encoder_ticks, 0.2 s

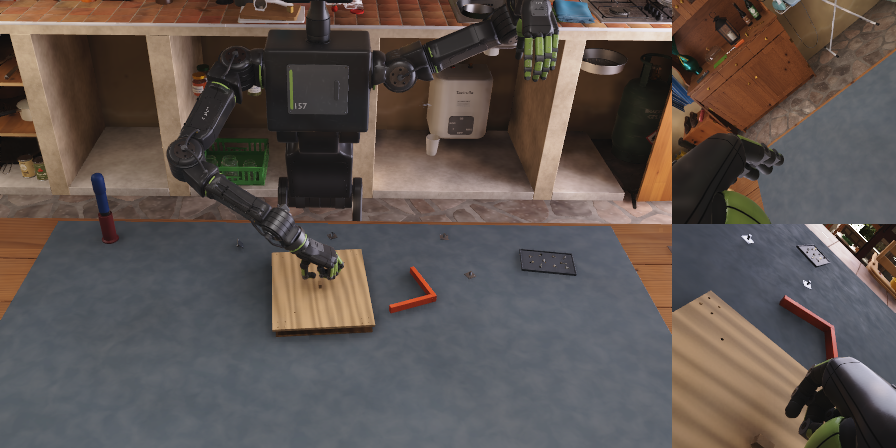R joints 64 23 -93 80 99 -46 -53, 431 20 56, -1 2 -100, -14 99 2, 16, tips 17 25 107, 17 68 108, 7 44 74, -10 40 66, -21 39 59. L joints 4 113 40 84 109 -97 8, 358 470 616, 0 0 -100, -100 0 0, 96, tips 15 12 123, 21 -106 124, 4 -106 125, -13 -107 122, -28 -104 102. Torso joints 471. Base. Camera 1825 50 1201, -82 0 -57, 0 100 1
2779,2306,991,2962,3174,1525,1445,16,17,25,107,17,68,108,7,44,74,-10,40,66,-21,39,59,2099,3334,2500,2998,3285,946,2143,96,15,12,123,21,-106,124,4,-106,125,-13,-107,122,-28,-104,102,471,0,0,2048

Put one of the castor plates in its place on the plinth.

2782,2307,992,2965,3174,1523,1449,17,17,25,107,17,69,107,7,44,74,-10,40,66,-21,39,59,2099,3333,2500,2998,3284,947,2142,96,15,12,123,21,-106,124,4,-106,125,-13,-107,122,-28,-104,102,471,0,0,2048
